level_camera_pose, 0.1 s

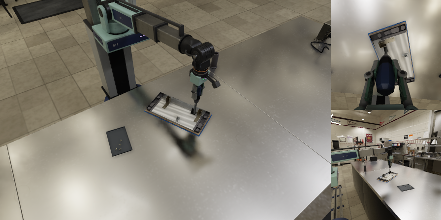R 146 725 750, 0 100 -1, -72 0 -69, 30. Base. Camera 1647, -1 74 67, 100 1 0
R536681438500600499428500431030 B500500500

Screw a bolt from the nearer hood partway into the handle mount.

R536682438500600499428500431001
